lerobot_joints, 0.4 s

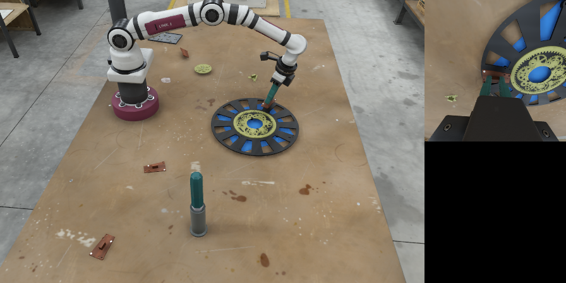R joints -1 67 49 -20 92 -2, 496 42 806, -23 12 -96, -46 -89 0, 17. Camera 385 -996 1563, -7 72 -69, 100 10 0
{"j1.pos": -1.2, "j2.pos": 67.1, "j3.pos": 49.4, "j4.pos": -19.6, "j5.pos": 91.8, "j6.pos": -1.7, "grip.pos": 21}

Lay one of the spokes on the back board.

{"j1.pos": -1.0, "j2.pos": 68.3, "j3.pos": 49.2, "j4.pos": -19.3, "j5.pos": 90.3, "j6.pos": -1.7, "grip.pos": 0}
